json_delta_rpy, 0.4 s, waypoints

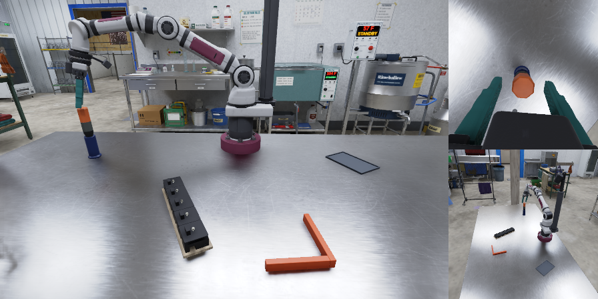R 126 -580 973, 13 -21 -97, -86 -51 0, 58. Camera 896 -5 1137, -91 -7 -40, -7 100 -1

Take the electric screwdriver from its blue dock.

{"arm": {"position": {"x": -0.5, "y": -1.7, "z": -78.5}, "rotation": {"roll": 0.0, "pitch": 0.0, "yaw": -0.5}}}
